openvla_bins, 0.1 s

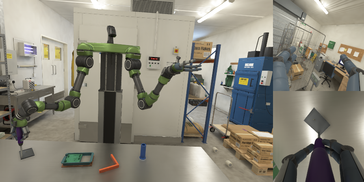R -781 318 989, -6 99 13, 100 6 3, 18, tips 0 -18 145, 12 17 146, -12 18 147. L 366 -163 904, 80 -8 -59, -60 -16 -79, 118, tips 0 68 145, 12 -67 146, -12 -67 147. Base. Camera 1433, 6 -98 -17

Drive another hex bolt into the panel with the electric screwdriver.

128 127 128 128 128 128 7 128 128 128 128 128 128 128 128 128 128 128 128 128 128 128 238 128 128 128 128 128 128 128 128 128 128 128 128
